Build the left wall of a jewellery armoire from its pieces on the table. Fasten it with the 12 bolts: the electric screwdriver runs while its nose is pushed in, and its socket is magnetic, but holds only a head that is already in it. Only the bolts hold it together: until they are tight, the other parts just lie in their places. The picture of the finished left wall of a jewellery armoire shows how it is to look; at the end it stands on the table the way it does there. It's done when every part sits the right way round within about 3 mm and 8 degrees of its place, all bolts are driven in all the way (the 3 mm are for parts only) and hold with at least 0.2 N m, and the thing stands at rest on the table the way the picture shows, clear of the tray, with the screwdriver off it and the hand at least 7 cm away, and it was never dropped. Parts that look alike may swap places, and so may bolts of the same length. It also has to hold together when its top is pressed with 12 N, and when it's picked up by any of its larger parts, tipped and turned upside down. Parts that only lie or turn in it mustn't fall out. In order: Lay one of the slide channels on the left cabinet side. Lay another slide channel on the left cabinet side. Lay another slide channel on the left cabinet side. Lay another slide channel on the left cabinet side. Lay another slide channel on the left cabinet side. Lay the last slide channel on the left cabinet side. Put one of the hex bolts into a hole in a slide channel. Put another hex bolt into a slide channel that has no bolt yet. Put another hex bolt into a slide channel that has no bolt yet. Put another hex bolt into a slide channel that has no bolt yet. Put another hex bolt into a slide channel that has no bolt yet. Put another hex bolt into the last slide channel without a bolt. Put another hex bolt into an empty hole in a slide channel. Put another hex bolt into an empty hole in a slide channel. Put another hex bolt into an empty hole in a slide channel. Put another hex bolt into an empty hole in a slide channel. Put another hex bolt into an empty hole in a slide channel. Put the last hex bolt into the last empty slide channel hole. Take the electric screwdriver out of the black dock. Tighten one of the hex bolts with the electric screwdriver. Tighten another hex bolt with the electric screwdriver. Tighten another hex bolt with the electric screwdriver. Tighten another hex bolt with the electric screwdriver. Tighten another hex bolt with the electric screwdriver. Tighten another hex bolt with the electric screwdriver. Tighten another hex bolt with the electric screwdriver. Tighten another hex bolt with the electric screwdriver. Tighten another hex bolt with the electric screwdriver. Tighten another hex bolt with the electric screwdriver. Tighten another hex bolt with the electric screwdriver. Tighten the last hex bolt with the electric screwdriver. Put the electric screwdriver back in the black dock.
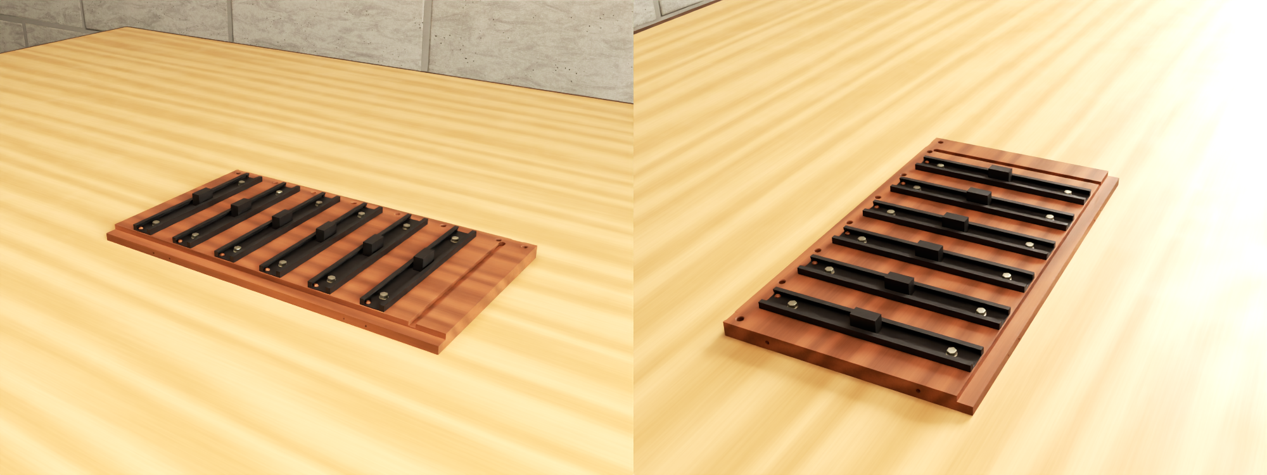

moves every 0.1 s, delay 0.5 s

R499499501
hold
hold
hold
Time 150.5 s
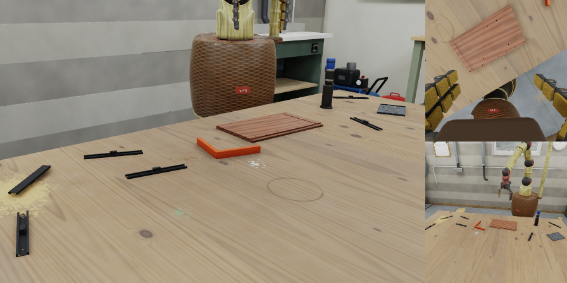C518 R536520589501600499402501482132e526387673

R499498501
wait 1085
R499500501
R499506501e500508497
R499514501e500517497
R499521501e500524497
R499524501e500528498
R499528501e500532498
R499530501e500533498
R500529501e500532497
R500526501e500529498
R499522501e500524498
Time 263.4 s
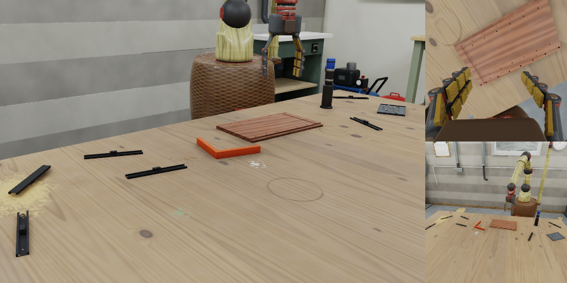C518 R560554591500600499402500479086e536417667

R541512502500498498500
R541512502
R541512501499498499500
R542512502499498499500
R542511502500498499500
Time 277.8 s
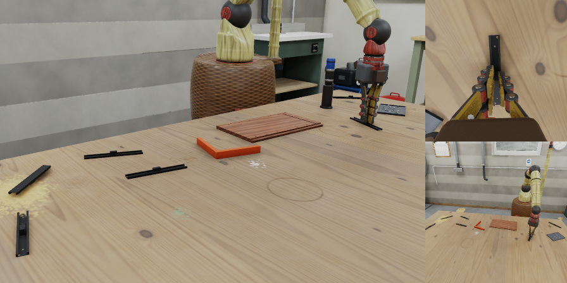C518 R629590593501600499405501469008e578446649

R499495501
R499491501
R499483500
R497477500500501500500
R493473498500504500500
R486475497500509500500
R477480494500517500500
R468487491500524500500
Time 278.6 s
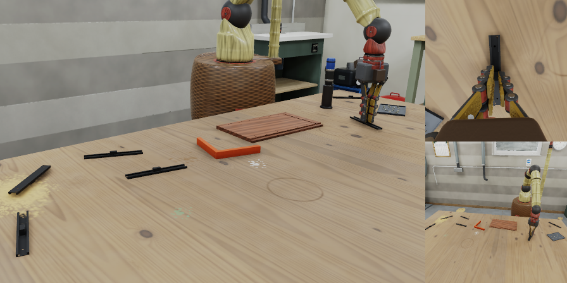C518 R629588594501600499405501469007e577444650

R460494489500530500500
R457497488500533500500
R454498488500534500500
R454496487500534500500
R453497488500534501500
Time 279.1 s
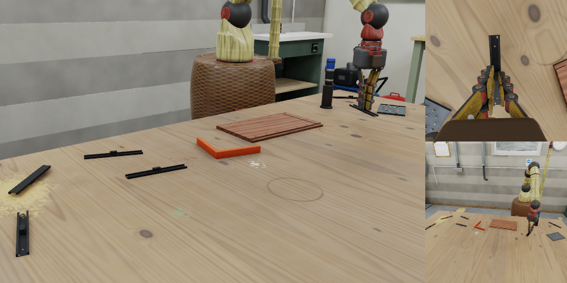C518 R622576591501600499401501487007e569437652

R454498489500534501500
R454499489500534501500
R454499488500534501500
R454499488500534501500
R454499488499534501500
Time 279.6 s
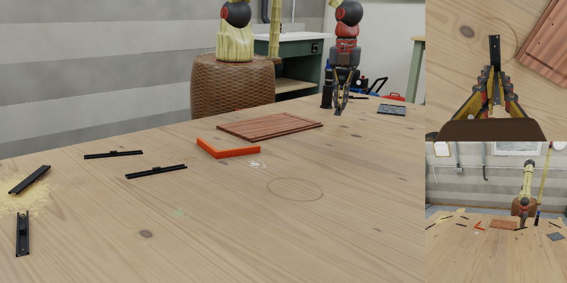C518 R599575584501600499412502547007e557433649

R453499487499534501500
R452499487500534500500
R454500487500535500500
R456500486500534501500
R456499486500534501500
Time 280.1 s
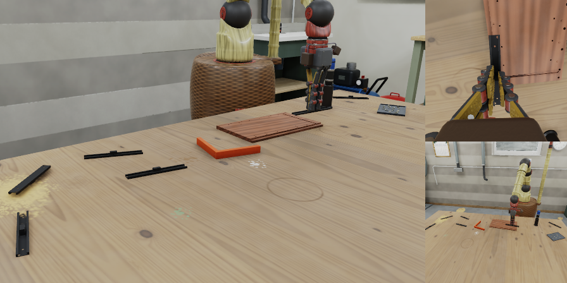C518 R574576578500600499457501590007e546432646

R455498487499534501500
R454497487499534501500
R455497487500533501500
R459501488500530501500
R466506490500524501500
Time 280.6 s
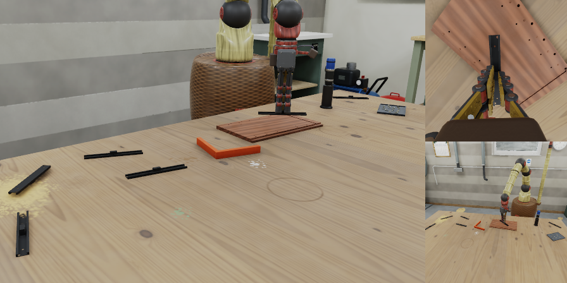C518 R551576570500600500520500598007e534433642

R477512494499517501500
R486514497499510501500
R495514500
R499510501500501500500
R500507502
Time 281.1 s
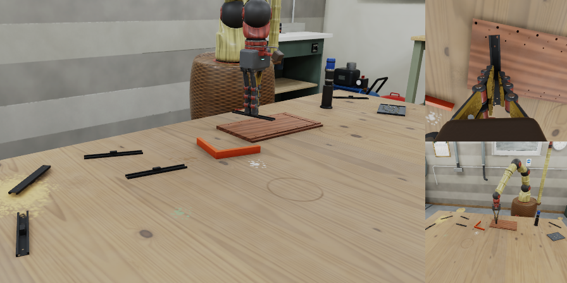C518 R528577563500600500572500570007e524435637

hold
R500499501
hold
hold
hold
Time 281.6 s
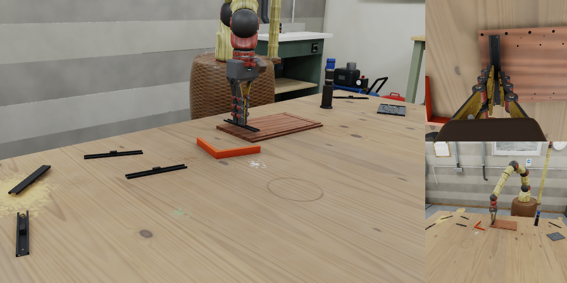C518 R523584561500600501580500560007e522439634

hold
hold
hold
hold
hold
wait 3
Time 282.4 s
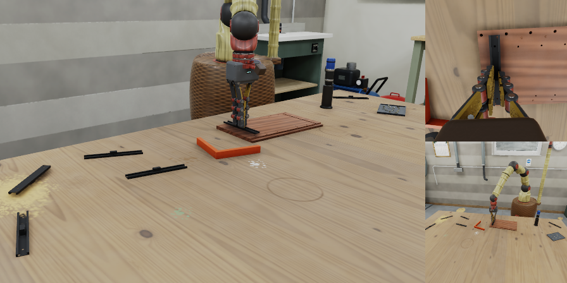C518 R523585562500600500580500560007e522439634

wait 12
R500499500
R501500500500500501500
R501501500
R501501500
R501501500
R500501500
R500501500
R499501501
hold
R500501501
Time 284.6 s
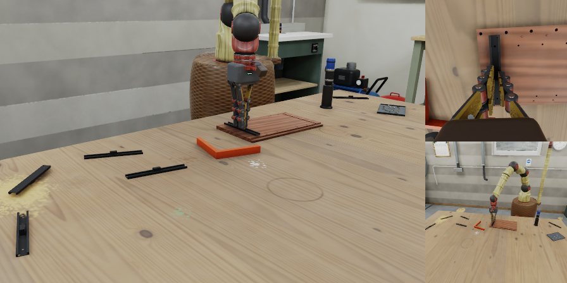C518 R524586561499600501580501560007e523440633

hold
hold
hold
hold
hold
hold
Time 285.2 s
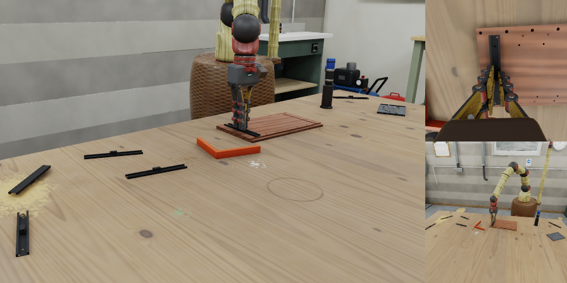C518 R524587561499600500580501560007e523441632

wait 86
R499500501500500500508
hold
hold
hold
hold
hold
R500500501
hold
hold
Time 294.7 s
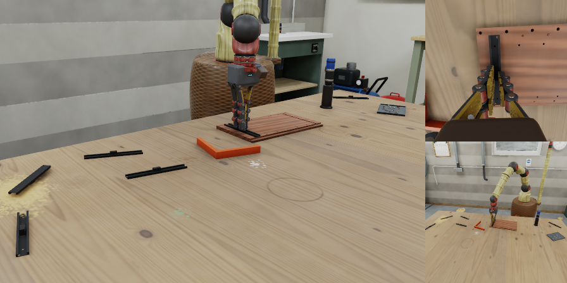C518 R524587561499600501580501560012e523441632

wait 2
R500498501
R500496501
R500489502
R501481502500499500509
R504472505500497500500
R507467508500493500500
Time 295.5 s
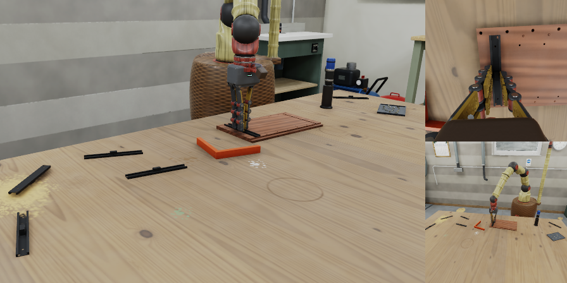C518 R524587561499600501580501560015e523441632

R512464514500488500500
R518463520500483500500
R523462524500480500500
R525461525501478500500
R525462526501477500500
